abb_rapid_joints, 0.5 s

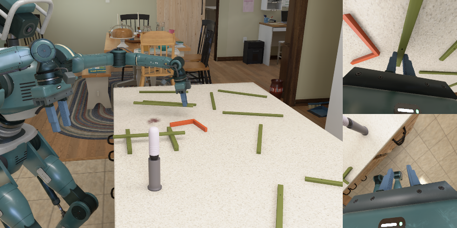R joints 126 60 -103 112 -75 94 -129, 422 -265 263, 17 0 -99, 0 -100 0, 36. L joints 83 71 -86 65 -96 77 6, 503 586 76, 17 10 -98, -19 98 7, 17. Torso joints 294. Base. Camera 1029 -999 622, -33 88 -34, 93 35 0
T_ROB_R: MoveAbsJ [125.6,59.7,-102.7,112.2,-74.6,94.2,-128.6], vmax, fine, tool0;
T_ROB_R: g_MoveTo 36.4;
T_ROB_L: MoveAbsJ [83.2,70.6,-85.7,65.0,-96.2,76.8,5.6], vmax, fine, tool0;
T_ROB_L: g_MoveTo 16.7;
Set_torso [294.0];
Set_base [0.0,0.0,0.0];

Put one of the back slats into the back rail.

T_ROB_L: MoveAbsJ [85.3,72.6,-84.7,77.0,-97.4,81.2,-6.8], vmax, fine, tool0;
T_ROB_L: g_MoveTo 0.2;
